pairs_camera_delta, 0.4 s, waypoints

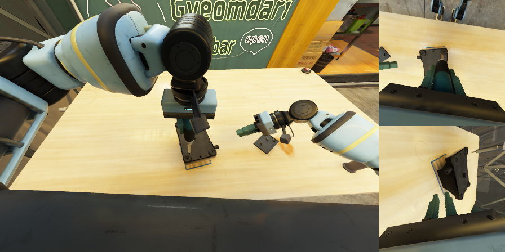R 215 30 531, -77 37 52, -63 -40 -66, 15. L 0 10 353, 0 60 80, -100 -3 3, 32. Base. Camera 578, 0 -60 -80

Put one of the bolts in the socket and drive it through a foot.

R: position x=+31 y=+7 z=+13 rotation rx=+29.8 ry=-8.1 rz=-31.7 | L: position x=-7 y=+16 z=+5 rotation rx=-0.4 ry=-0.1 rz=+0.1 grip=-32 | base forward=+0 left=+0 turn_left=+0.0
